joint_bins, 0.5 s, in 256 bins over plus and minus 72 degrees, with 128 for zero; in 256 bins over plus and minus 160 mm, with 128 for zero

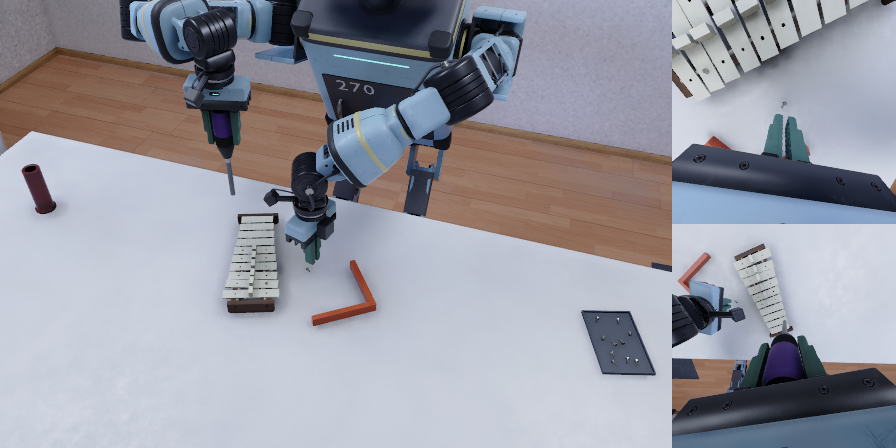R joints 138 40 -86 100 -73 102 -133, 496 -194 293, 0 0 -100, 26 -97 0, 38. L joints 137 -1 -129 82 116 -56 145, 513 -13 48, 0 0 -100, -97 25 0, 6. Torso joints 367. Base. Camera 1372 341 965, -70 -25 -67, -33 94 0

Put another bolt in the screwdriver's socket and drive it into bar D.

127 128 127 129 127 127 128 3 117 129 133 122 118 125 101 19 132 128 128 128
